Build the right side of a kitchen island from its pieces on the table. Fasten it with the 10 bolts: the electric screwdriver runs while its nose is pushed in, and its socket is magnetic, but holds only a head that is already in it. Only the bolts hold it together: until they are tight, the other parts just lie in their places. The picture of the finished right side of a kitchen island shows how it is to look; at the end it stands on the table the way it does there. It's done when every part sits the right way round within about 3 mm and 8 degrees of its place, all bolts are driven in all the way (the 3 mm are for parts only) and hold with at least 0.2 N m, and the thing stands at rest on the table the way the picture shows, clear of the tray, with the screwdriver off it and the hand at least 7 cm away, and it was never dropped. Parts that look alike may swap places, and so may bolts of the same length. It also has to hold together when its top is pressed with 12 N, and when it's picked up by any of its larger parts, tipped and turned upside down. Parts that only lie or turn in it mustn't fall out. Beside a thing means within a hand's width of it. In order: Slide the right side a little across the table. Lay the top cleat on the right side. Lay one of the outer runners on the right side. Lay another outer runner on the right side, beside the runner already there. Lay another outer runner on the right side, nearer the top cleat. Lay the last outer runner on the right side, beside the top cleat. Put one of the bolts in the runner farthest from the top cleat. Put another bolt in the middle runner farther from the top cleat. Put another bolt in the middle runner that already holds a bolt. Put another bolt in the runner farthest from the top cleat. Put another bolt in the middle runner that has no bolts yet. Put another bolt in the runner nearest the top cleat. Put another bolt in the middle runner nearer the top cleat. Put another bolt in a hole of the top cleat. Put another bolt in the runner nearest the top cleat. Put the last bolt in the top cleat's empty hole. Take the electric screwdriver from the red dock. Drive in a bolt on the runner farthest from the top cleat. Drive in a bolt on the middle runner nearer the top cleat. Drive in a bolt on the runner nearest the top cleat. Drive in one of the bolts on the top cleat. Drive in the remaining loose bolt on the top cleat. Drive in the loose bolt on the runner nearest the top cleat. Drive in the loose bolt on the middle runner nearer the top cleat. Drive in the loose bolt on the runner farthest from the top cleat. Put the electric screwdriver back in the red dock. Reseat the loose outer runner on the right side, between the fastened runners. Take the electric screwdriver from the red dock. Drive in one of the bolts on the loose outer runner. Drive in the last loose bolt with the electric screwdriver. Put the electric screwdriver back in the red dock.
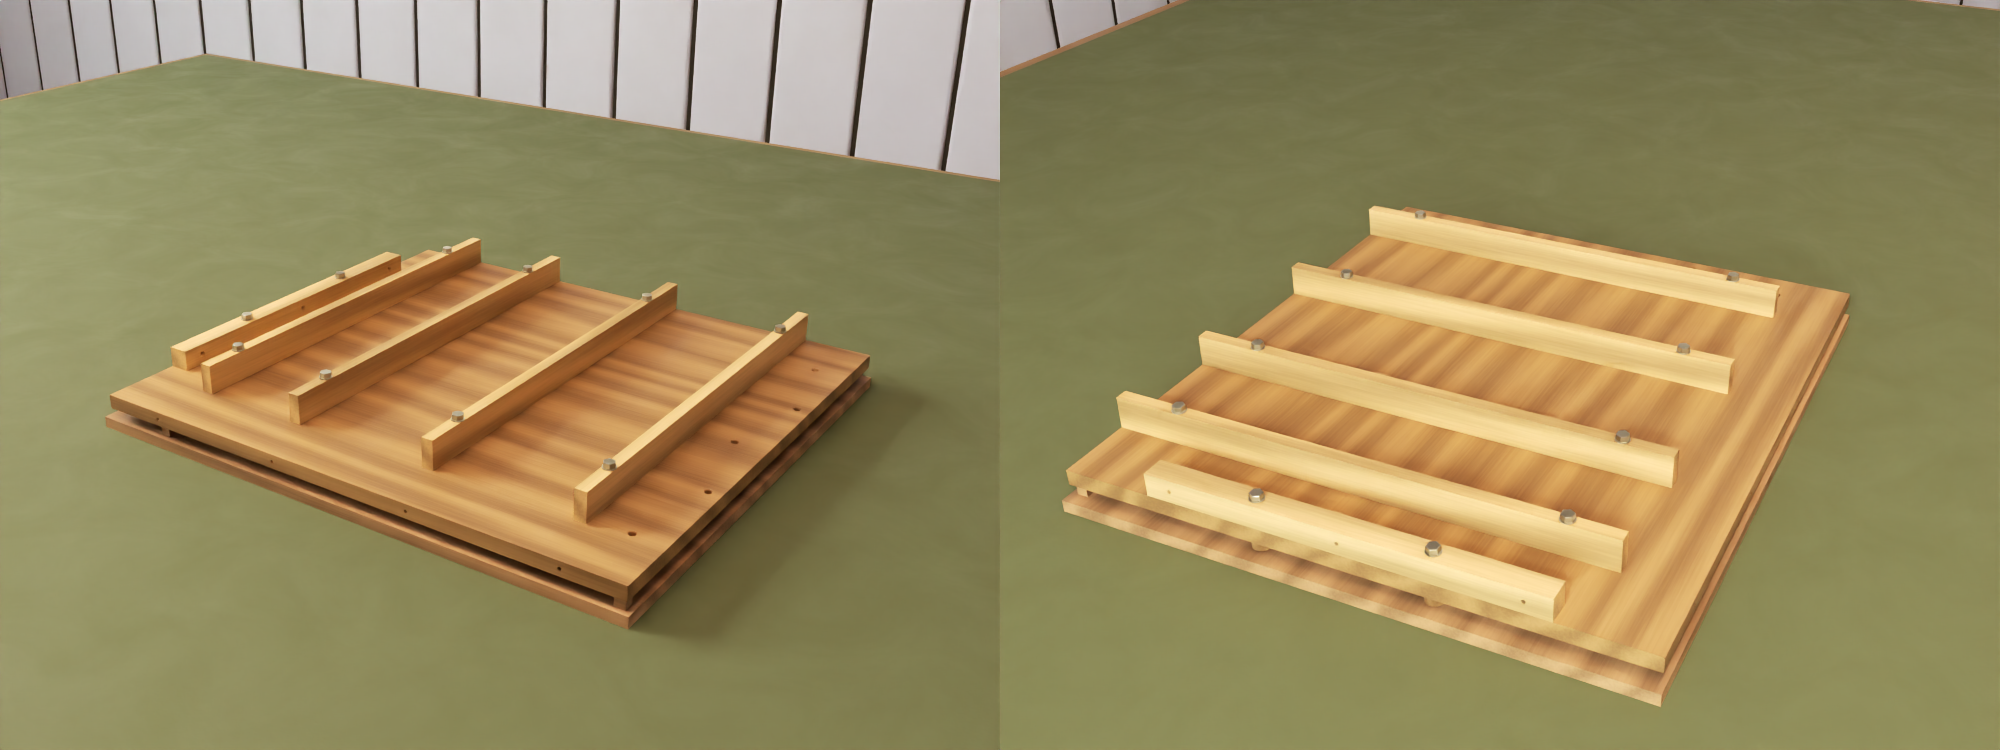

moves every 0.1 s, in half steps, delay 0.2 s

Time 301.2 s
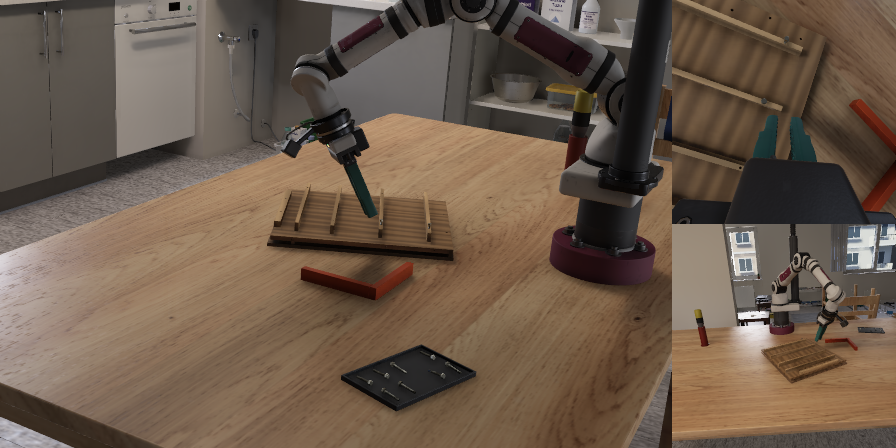C519 R522628625542591501529487405013

R481502397459458521500
R483500393459458521500
R486500391457458522500
R490502389457458522500
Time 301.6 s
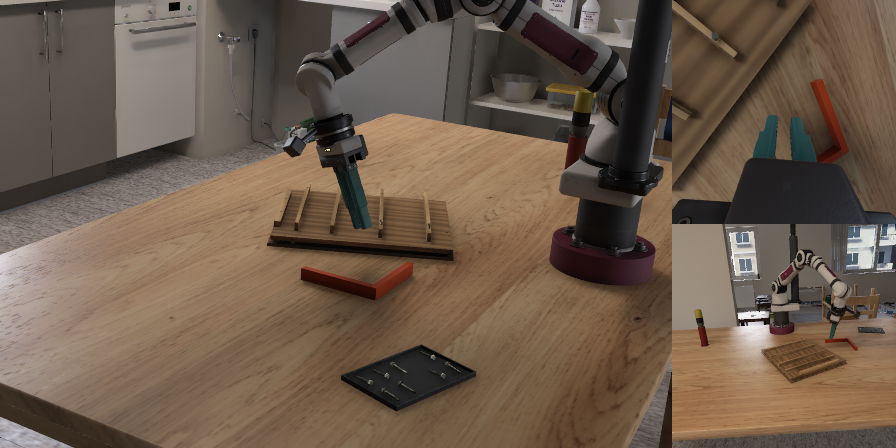C519 R518628604531594486558470424013

R493504387457460522500
R498506386457460522500
R500506387457458522500
R502506386457458522500
